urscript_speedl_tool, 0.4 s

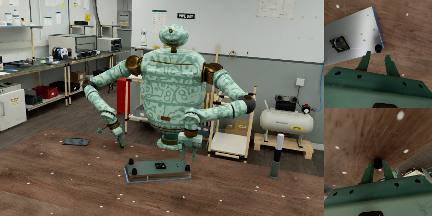R -203 726 1640, 33 93 18, -48 0 88, 26. L 164 648 1330, -1 100 0, 96 1 -29, 41. Base. Camera 1515, 2 29 96, 100 -5 0

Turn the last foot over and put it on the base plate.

speedl(in_tool([-0.030, -0.012, -0.069, 0.02, 0.00, 0.13]), a=5) # right
rq_move(209) # right
speedl(in_tool([0.004, -0.038, -0.036, 0.47, -0.08, 0.46]), a=5) # left
rq_move(158) # left
set_base([0.000, 0.000, 0.000])
